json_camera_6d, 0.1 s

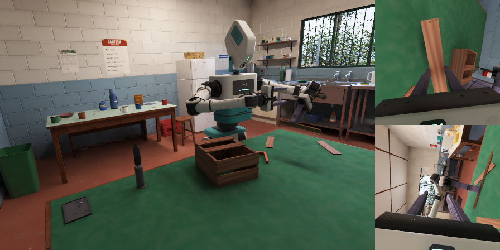R 535 -166 1175, 85 -19 49, 6 96 27, 62. L 624 -11 1237, -52 85 -14, -59 -47 -66, 46. Base. Camera 555, -5 -96 -26
{"right": {"position": [0.535, -0.166, 1.175], "rotation": [0.526, 0.199, -0.827, 0.057, 0.962, 0.267], "gripper": 0.062}, "left": {"position": [0.624, -0.011, 1.237], "rotation": [0.619, 0.260, -0.742, -0.592, -0.467, -0.657], "gripper": 0.046}, "base": [0.000, 0.000, 0.000]}

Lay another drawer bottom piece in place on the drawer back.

{"right": {"position": [0.535, -0.165, 1.176], "rotation": [0.525, 0.199, -0.827, 0.056, 0.962, 0.267], "gripper": 0.062}, "left": {"position": [0.619, -0.065, 1.246], "rotation": [0.572, 0.272, -0.773, -0.465, -0.669, -0.580], "gripper": 0.036}, "base": [0.000, 0.000, 0.000]}
